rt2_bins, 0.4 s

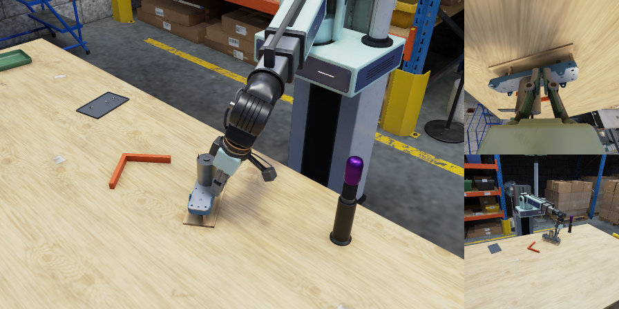R 588 148 65, 12 -32 -94, 95 32 2, 6. Base. Camera 1170 742 753, -59 -56 -58, -69 73 0

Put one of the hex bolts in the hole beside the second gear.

0 123 131 128 127 129 123 254 128 128 128
